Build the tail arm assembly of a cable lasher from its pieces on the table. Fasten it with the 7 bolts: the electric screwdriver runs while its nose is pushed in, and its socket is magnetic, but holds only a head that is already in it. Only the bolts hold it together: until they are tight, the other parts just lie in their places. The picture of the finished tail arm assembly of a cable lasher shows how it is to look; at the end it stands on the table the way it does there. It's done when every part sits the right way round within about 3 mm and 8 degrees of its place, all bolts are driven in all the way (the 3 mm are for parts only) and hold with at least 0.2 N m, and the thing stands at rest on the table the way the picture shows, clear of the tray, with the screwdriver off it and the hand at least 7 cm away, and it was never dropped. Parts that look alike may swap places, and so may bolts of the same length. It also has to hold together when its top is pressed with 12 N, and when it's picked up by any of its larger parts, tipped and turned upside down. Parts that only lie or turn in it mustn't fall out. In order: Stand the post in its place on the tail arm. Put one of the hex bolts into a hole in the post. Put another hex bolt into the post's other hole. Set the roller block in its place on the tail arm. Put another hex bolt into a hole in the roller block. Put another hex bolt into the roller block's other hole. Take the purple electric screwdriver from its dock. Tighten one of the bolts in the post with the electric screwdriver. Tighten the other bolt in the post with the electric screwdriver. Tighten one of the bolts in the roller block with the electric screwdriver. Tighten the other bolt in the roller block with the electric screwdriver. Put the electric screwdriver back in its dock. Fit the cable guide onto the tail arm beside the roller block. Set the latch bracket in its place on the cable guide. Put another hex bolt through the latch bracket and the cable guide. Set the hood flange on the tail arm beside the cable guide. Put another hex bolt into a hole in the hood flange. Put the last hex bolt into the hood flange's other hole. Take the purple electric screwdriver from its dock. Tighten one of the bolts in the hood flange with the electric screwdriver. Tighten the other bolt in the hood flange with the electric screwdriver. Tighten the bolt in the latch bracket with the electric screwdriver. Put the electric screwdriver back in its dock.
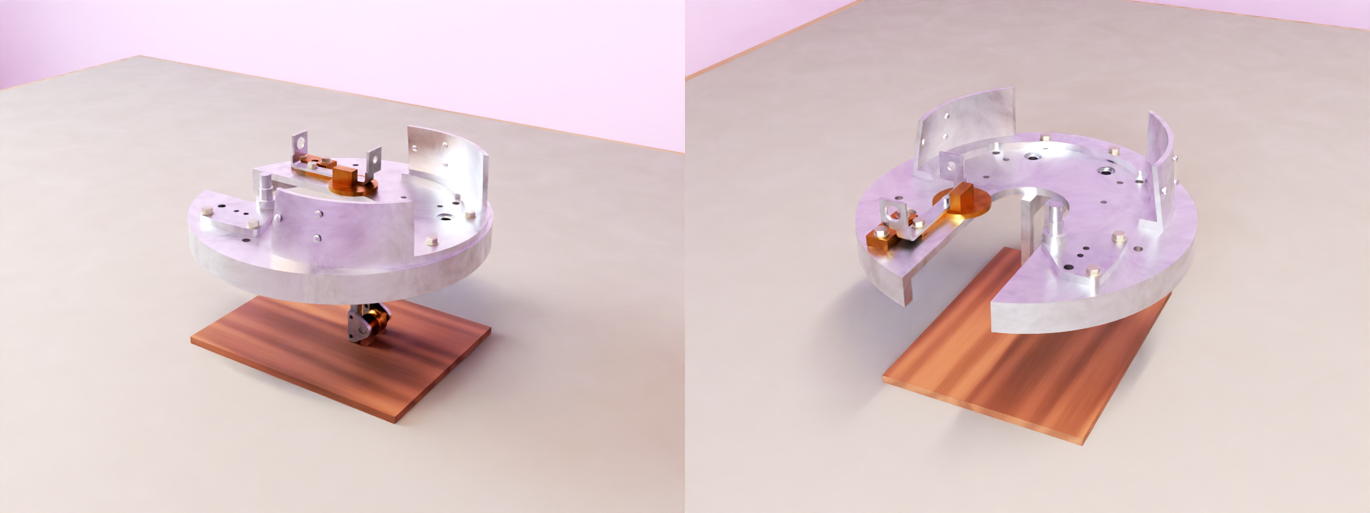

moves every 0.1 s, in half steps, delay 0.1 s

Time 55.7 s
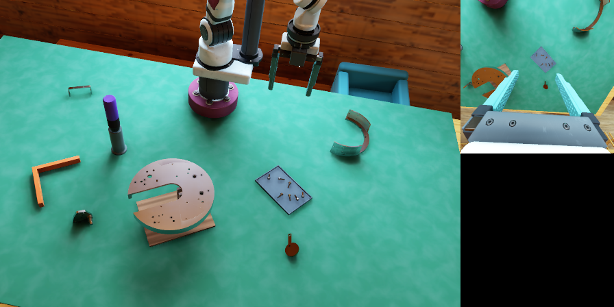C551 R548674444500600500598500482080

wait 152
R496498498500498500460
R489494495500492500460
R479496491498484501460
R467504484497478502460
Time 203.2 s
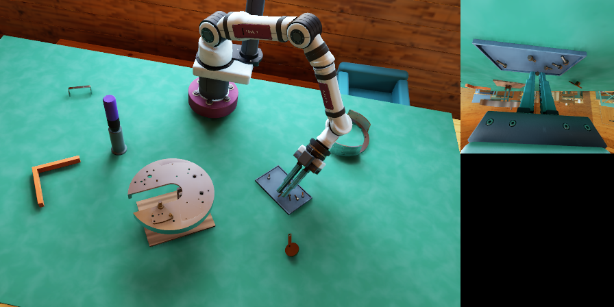C551 R554753423443567453564501423008

hold
hold
hold
hold
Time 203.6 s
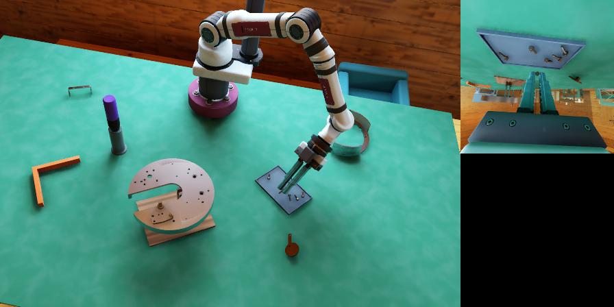C551 R554750423442567454564501423008

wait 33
R497496500
R493480497502504496500
R484466494504508492500
R469458490507514485500
R457456484509518481500
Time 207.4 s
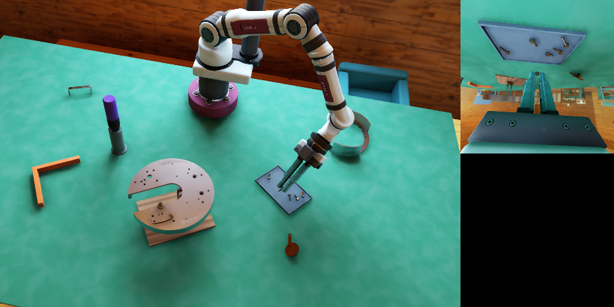C551 R552745422444571457561500421008

R449458480511522477500
R446462480511524475500
R445466478510524473500
R444470476510524473500
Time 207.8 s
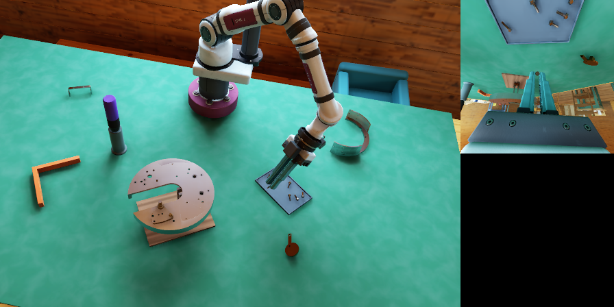C551 R542737419451582470549497413008

R445472475509524471500
R447474477507524473500
R445476478507524473500
R444478476505524472500
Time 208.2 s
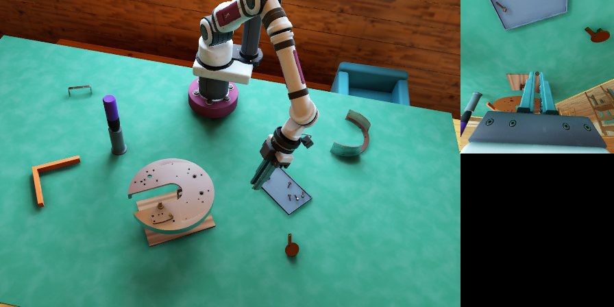C551 R528731413468593485530494405008

R444478474505524472500
R443478472505524472500
R442478470502524472500
R439480470502526472500
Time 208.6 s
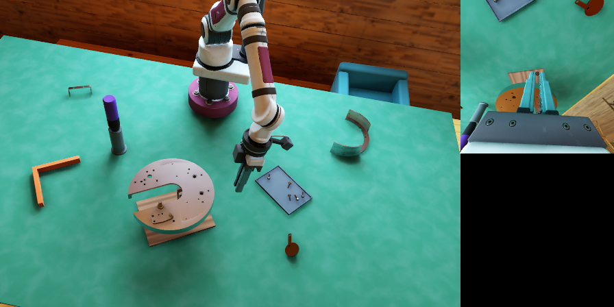C551 R516726407487599492511494401008

R438482468501524470500
R438482468499524471500
R435484468497524472500
R432486467497524472500
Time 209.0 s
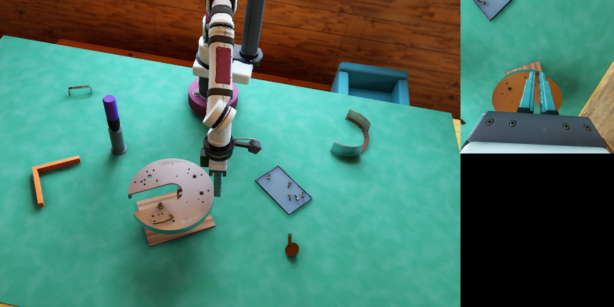C551 R502722400508599493491494401008

R432488467496524471500
R430490467496524471500
R425492467495524472500
R422494467492524471500
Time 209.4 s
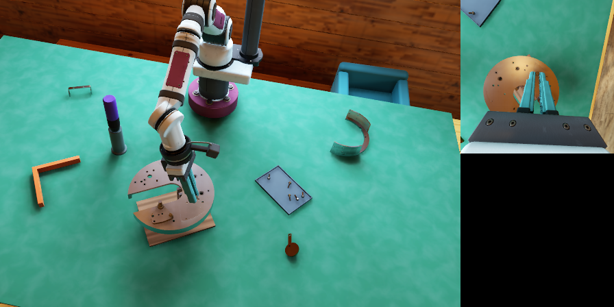C551 R489720394526596489475496403008

R421500468492524471500
R425510470493524473500
R438524475493520480500
R454536481493514487500
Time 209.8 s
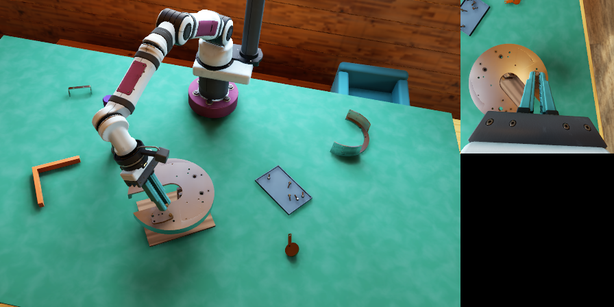C551 R473720388543588479458499409008

R476536490
R493528497499502498500
R500514500
hold
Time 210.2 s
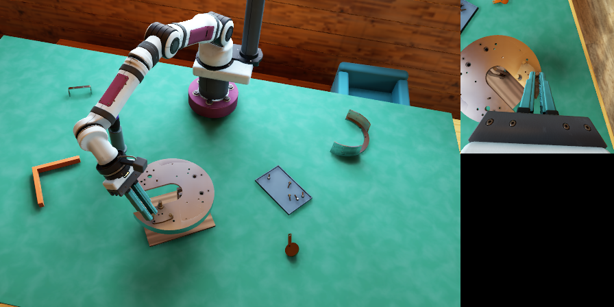C551 R466727386547584474453500412008

hold
hold
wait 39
R501500502499500498500
hold
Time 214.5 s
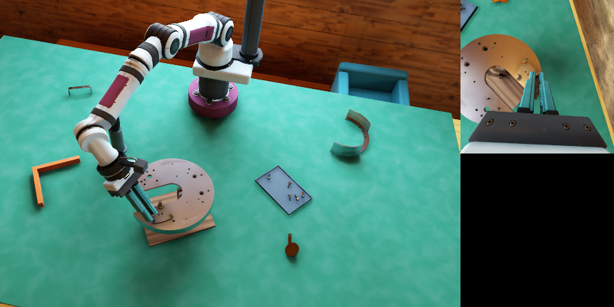C551 R466727386547584474453500412008

R503500500
hold
R500504500498500501500
R499508498
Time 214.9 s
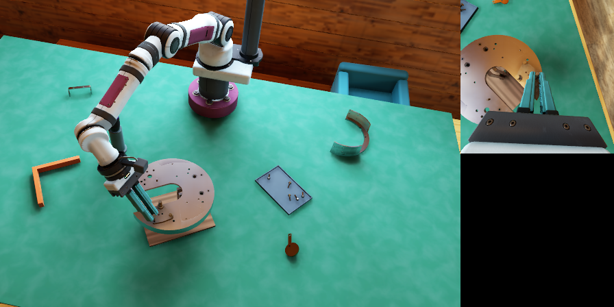C551 R467727386548584474453499412008

R499508498
R500506500
hold
R500504500
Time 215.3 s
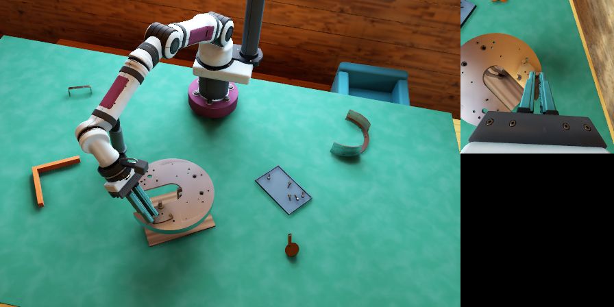C551 R467729386547584473453499412008

R500506500
hold
R500506500
hold
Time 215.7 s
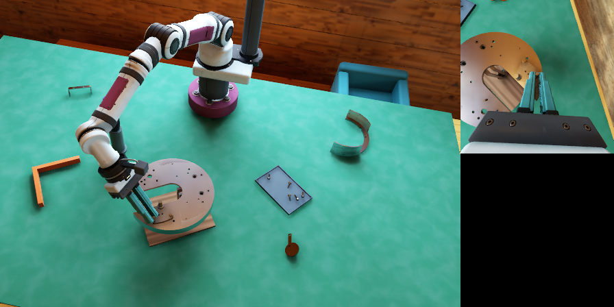C551 R467730386547584473453499412008

R500502500
hold
hold
hold
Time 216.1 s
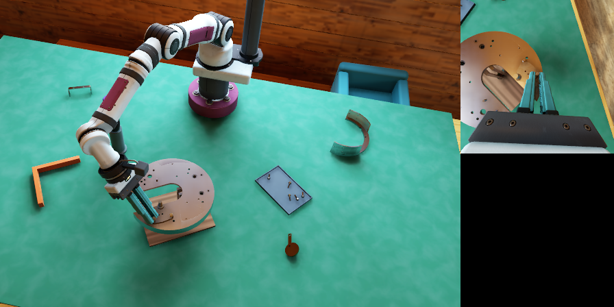C551 R467730386547584473453499412008

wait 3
R500500500500500500515
R500500500500500500508
hold
hold
R497494502
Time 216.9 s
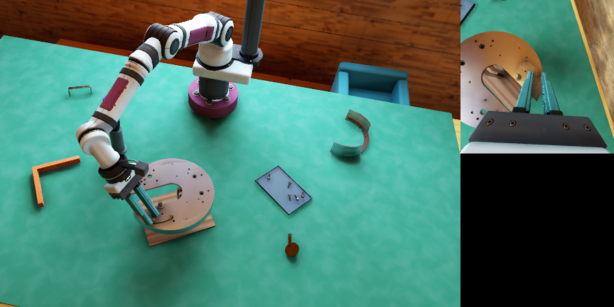C551 R467730386547584473453499412016

R489482505
R484470509
R481464511
R484474509
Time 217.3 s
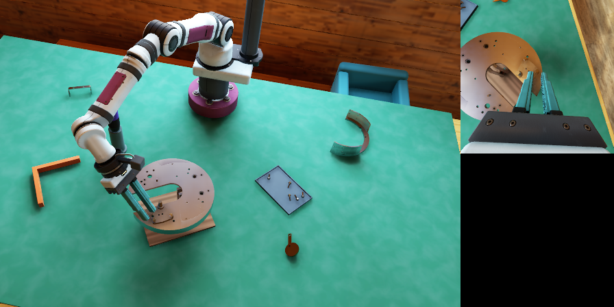C551 R464725388547584473453498412016

R492488503
R498496501
hold
hold
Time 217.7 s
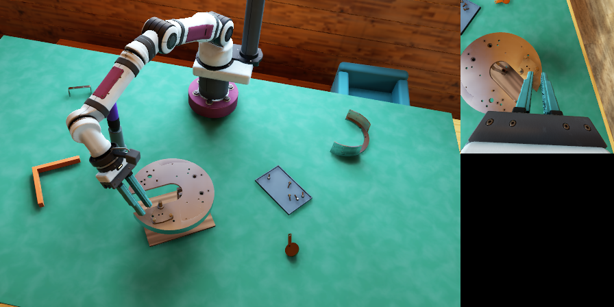C551 R463723388547584473453499412016

hold
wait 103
R500500500500500500540
R489496505500502500540
R475488510501504502540
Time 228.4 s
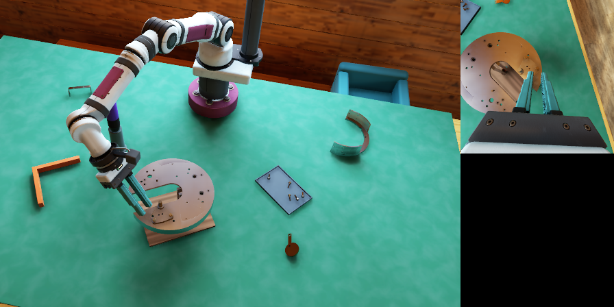C551 R463723388547584473453499412016

R454490518502506503534
R434496528502510503500
R420502540503512505500
R413506547503514508500
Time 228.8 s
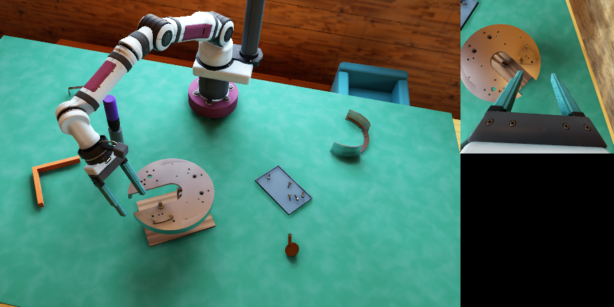C551 R451721393544585472447499415060

R412510556503516508500
R417512562505516507500
R420516567505514507500
R422518573506514508500
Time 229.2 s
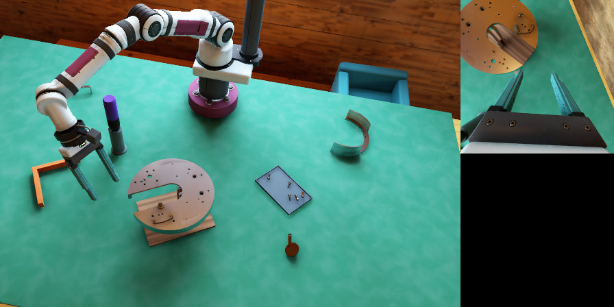C551 R433723405537588469438498421060

R428518578507516507500
R433518582506516505500
R440520585506514505500
R448522589507514507500
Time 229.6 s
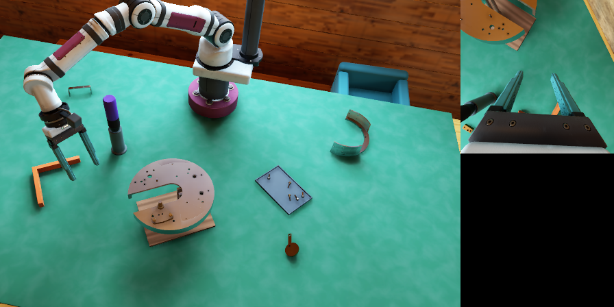C551 R419727420530590468431498428060

R456522593507516507500
R461522597506516505500
R468522599508514504500
R476522601509514506500
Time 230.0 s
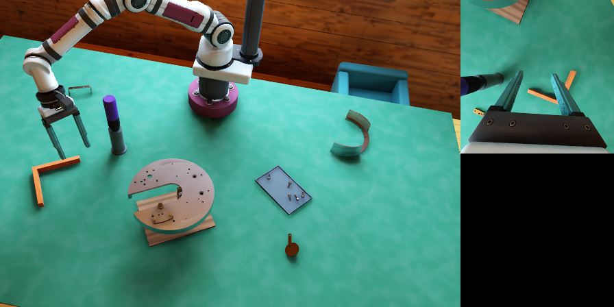C551 R408732443522592469422497437060

R483524600509516506500
R489524601510516503500
R498526604510516503500
R506526604510514503500
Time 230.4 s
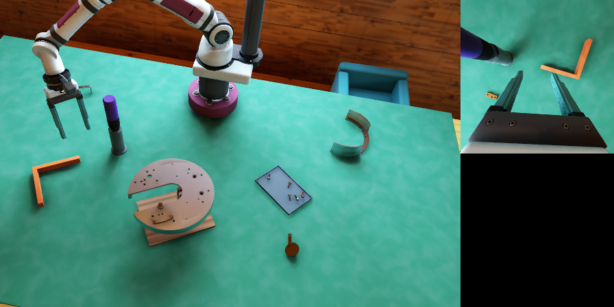C551 R405737464516594471415498447060

R514526603510514503500
R520528601510516503500
R528532598510516500500
R533534594510514500500
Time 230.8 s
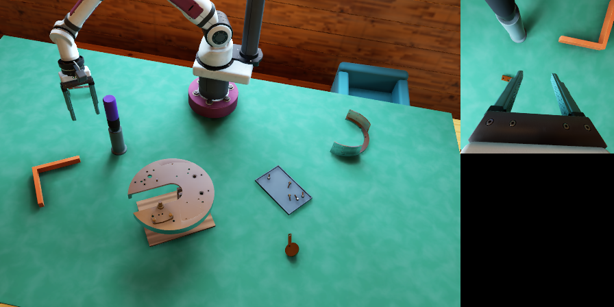C551 R407742484510596474410498456060

R538536584510514500500
R538536571508512501500
R533534553507508500500
R523530535504506499500
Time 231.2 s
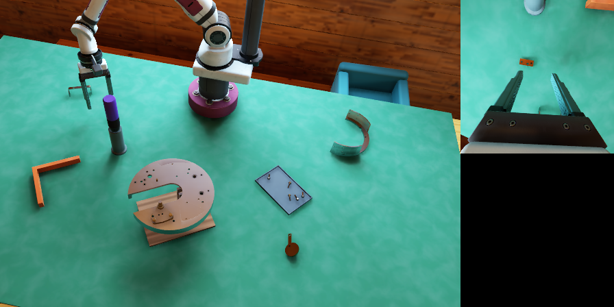C551 R415750503507597478406499466060

R513520518504504499500
hold
hold
hold
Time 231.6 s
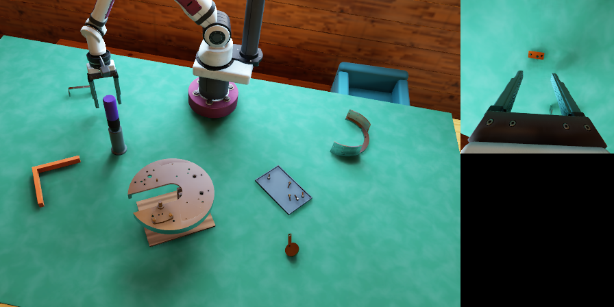C551 R418754507507598480405500468060

hold
hold
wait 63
R502498499500500500488
R505494489
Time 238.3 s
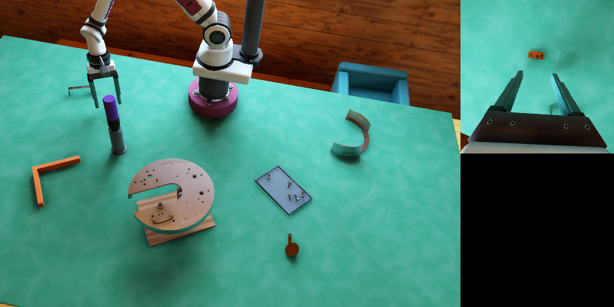C551 R418754507507598481405500468060

R510490480503502500500
R516488471503506500500
R518488467503506500500
R513494471503504500500
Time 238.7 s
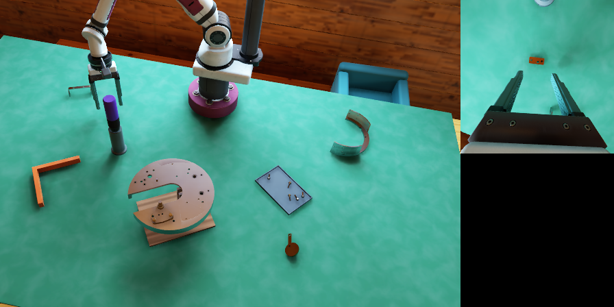C551 R420751502506598482404500470056

R509500479
R506502488500502500500
hold
hold
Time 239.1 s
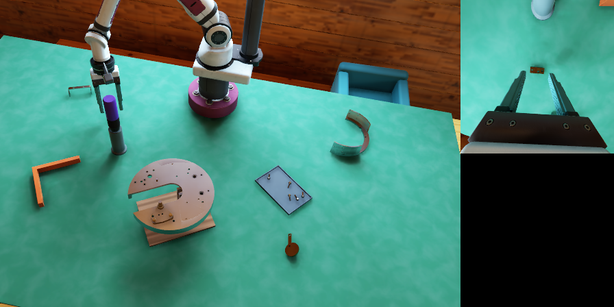C551 R422751498505599484404500472048

hold
hold
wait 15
R500502500
R500514497500498500500
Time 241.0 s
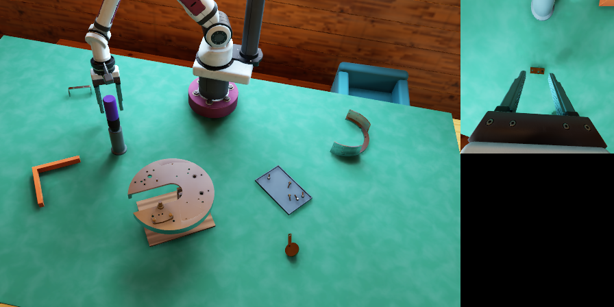C551 R422751498505598483404500472048

R501526494500496500500
R501528494
R502524496
R502518499
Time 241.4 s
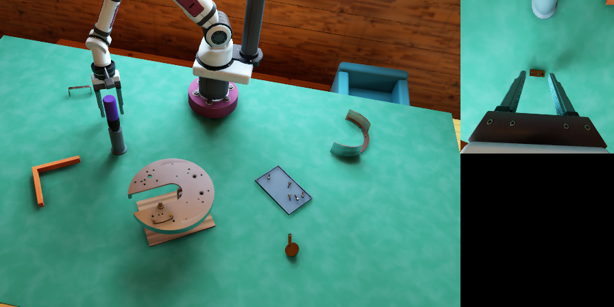C551 R422756497505598484404500471048

R499512498
R499508498
R500508497
hold
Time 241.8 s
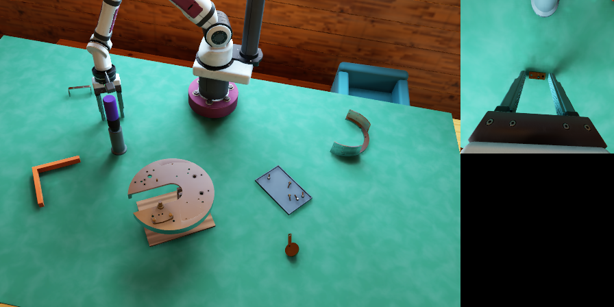C551 R422759497505598484404500470048

hold
hold
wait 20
R502500499
R502498499498498501460
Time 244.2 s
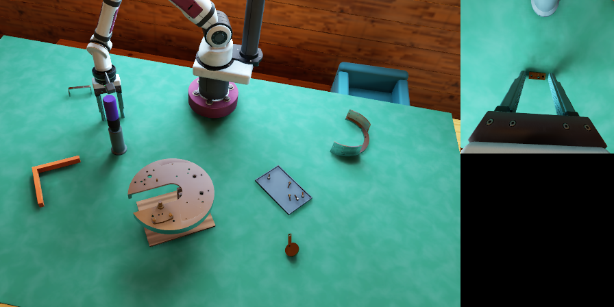C551 R422759497505599484404500470048

R500498497500498500460
R500498500500500500460
R500500500500502500462
hold
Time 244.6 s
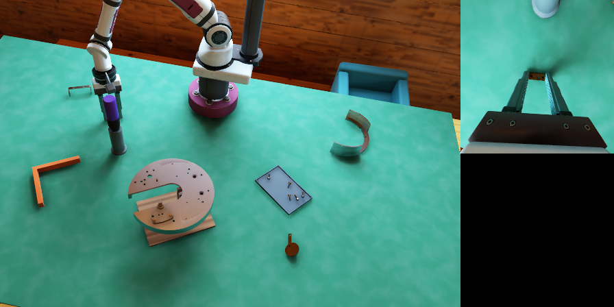C551 R422759497505599484405500470035

hold
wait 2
R500496500
R500486500
R501476502
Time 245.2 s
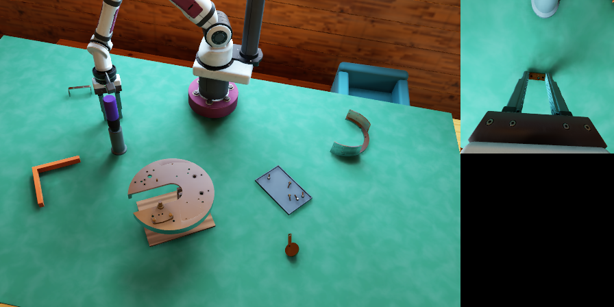C551 R422758497505599484404500470035

R500466500
R502464499
R500478500
R500494500
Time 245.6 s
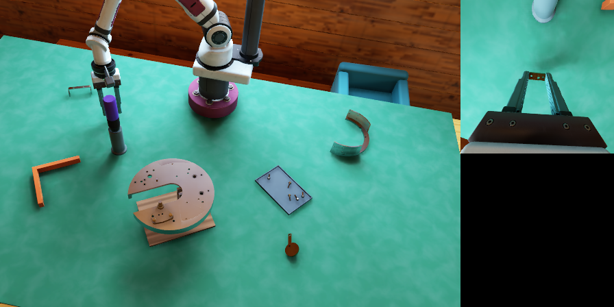C551 R423751497505599484405500470035

hold
hold
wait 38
R502496499500498500500
R509484499500494500500
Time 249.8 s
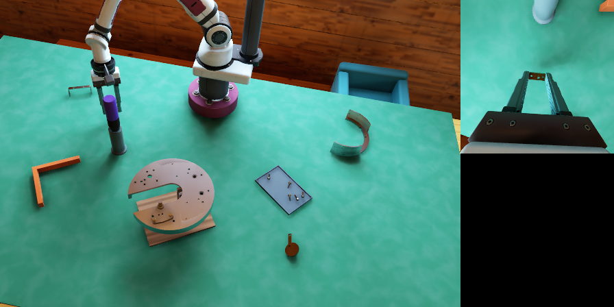C551 R423751497505599484405500470035

R518472497500486500500
R527466493499478498500
R537468490499472498500
R543470489499466498500
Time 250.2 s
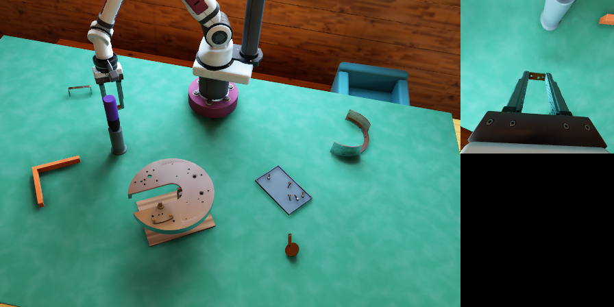C551 R427745495507598484409500459035

R546472489500462497500
R545476490500462497500
R542478490500462497500
R540480491500462497500
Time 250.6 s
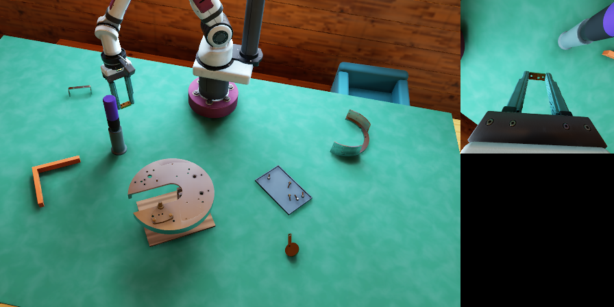C551 R435740493510599486421500439035

R537480490499460498500
R532482490499460498500
R530484491500462497500
R529484489500462497500
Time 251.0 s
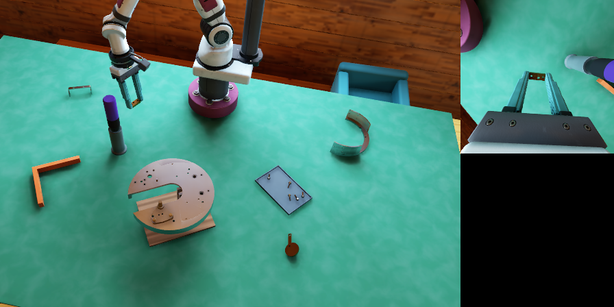C551 R444735490515598491445500417035

R526486489499462498500
R525486490499462498500
R522486489499464498500
R521486488500464500500
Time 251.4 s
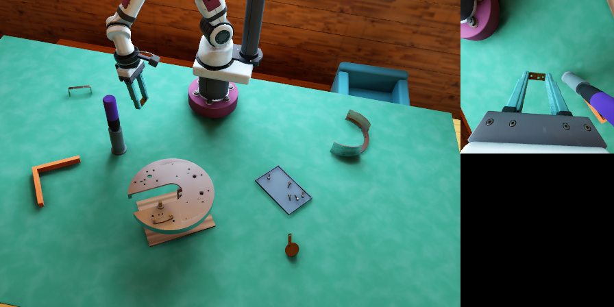C551 R450732488517598495470501404035

R518488487502462499500
R515488487500462497500
R514488485499462498500
R512488482499462498500
